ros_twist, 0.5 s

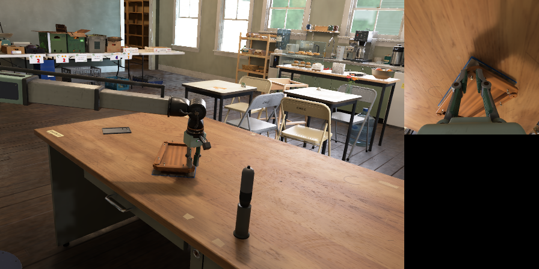R 715 -616 58, 7 10 -99, -97 22 -4, 18. Base. Camera -148 -1502 578, 68 66 -31, 71 -70 6

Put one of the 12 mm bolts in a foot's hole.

twist: {linear: {x: 0.000, y: 0.000, z: 0.000}, angular: {x: 0.00, y: 0.00, z: 0.00}}
gripper: {position: 0.009}
cmd_vel: {linear: {x: 0.000, y: 0.000}, angular: {z: 0.000}}
